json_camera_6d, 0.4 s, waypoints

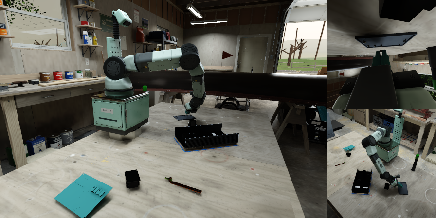R 180 23 1328, -22 43 88, -93 17 -31, 6. Camera 418, 1 -97 -26
{"arm": {"position": [0.180, 0.023, 1.328], "rotation": [0.284, 0.887, -0.364, -0.934, 0.171, -0.314], "gripper": 0.006}}

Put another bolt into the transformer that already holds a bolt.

{"arm": {"position": [0.186, 0.004, 1.303], "rotation": [0.625, 0.735, -0.261, -0.749, 0.472, -0.465], "gripper": 0.000}}
